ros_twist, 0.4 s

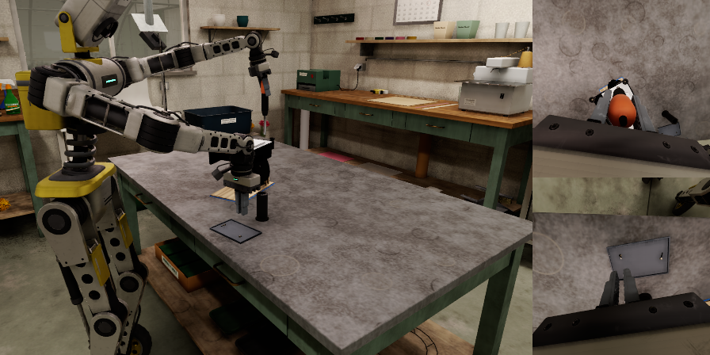R 502 -86 854, 0 0 -100, -77 64 1, 10. L 580 430 1153, 24 8 -97, 33 -94 0, 34. Base. Camera 567 -1196 1336, 1 95 -32, 100 -1 0

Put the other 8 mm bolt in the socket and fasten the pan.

right_twist: {linear: {x: 0.001, y: 0.000, z: -0.063}, angular: {x: 0.00, y: 0.00, z: 0.01}}
right_gripper: {position: 0.010}
left_twist: {linear: {x: -0.002, y: 0.001, z: -0.025}, angular: {x: 0.00, y: 0.00, z: 0.00}}
left_gripper: {position: 0.024}
cmd_vel: {linear: {x: 0.000, y: 0.000}, angular: {z: 0.000}}
